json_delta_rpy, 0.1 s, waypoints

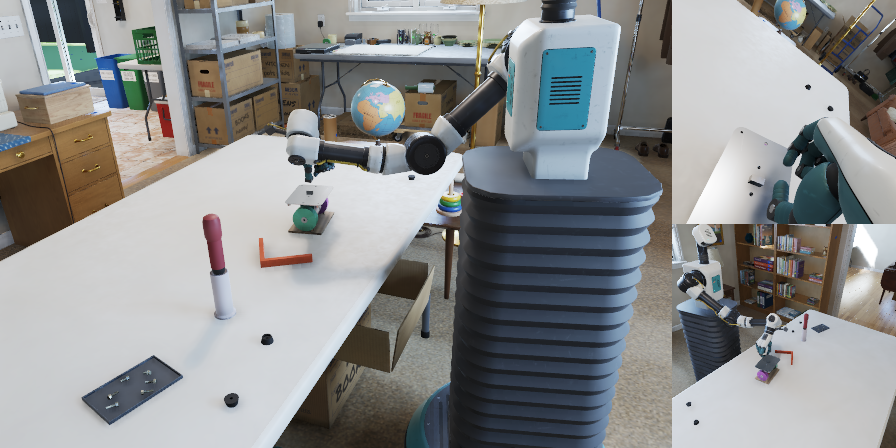R 556 -231 138, 7 -8 -99, -22 -97 6, 8, tips 17 31 106, 18 64 108, 6 44 74, -10 40 66, -21 39 60. Base. Camera 247 1183 682, 16 -89 -43, -99 -16 -4

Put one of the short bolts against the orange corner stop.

{"arm": {"position": {"x": 1.0, "y": -0.9, "z": 3.2}, "rotation": {"roll": 0.0, "pitch": 0.0, "yaw": 0.5}, "grip": 0.10, "thumb": {"thumb_x": 0.0, "thumb_y": -1.0, "thumb_z": 0.6}, "index": {"index_x": 0.1, "index_y": -0.9, "index_z": 0.0}, "middle": {"middle_x": -0.8, "middle_y": 0.2, "middle_z": -0.1}, "ring": {"ring_x": 0.0, "ring_y": 0.3, "ring_z": -0.4}, "little": {"little_x": 0.0, "little_y": -0.1, "little_z": -0.7}}, "base": {"forward": 0.1, "left": 0.1, "turn_left": 0.0}}
